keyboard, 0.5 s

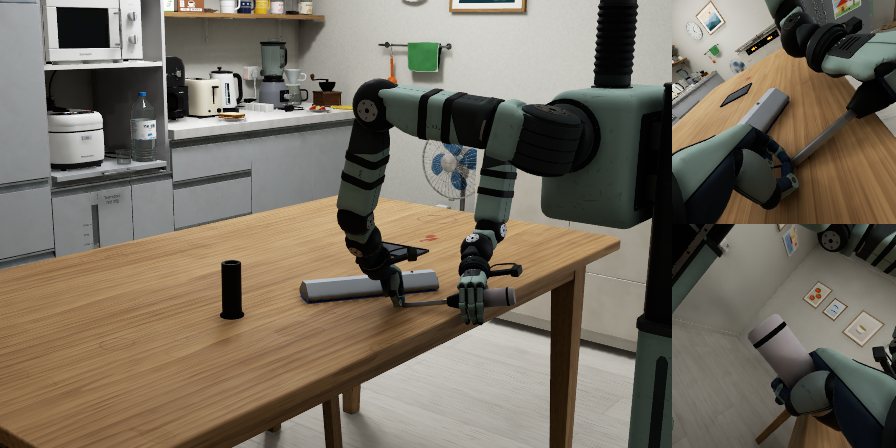R 290 571 1624, 0 85 -52, -32 -50 -81, 0, tips 14 43 99, 18 45 104, 4 34 100, -10 39 100. L 140 564 1689, 30 95 -5, -19 1 -98, 0, tips 14 -34 90, 16 -45 92, 6 -38 53, -9 -36 48. Base. Camera 1326, 0 23 97, 100 -1 0

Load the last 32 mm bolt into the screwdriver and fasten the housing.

R> d16 f1 s5 ring 1 0 -1 L> f1
